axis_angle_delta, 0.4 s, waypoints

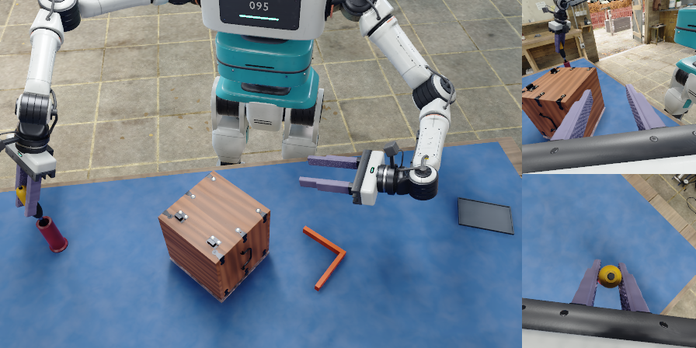R 647 -472 198, 39 -25 -89, -54 -84 0, 30. L 463 178 249, -17 -95 -26, -98 18 0, 60. Base. Camera 1166 181 1091, -62 -11 -78, -17 98 1

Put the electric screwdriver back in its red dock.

right position: -0.2 0.0 -2.8; rotation: -0.01 -0.57 0.82 0.1; gripper: 0.0
left position: 0.0 0.0 0.0; rotation: 0.18 0.57 0.80 0.3
base: 0.0 0.0 0.0
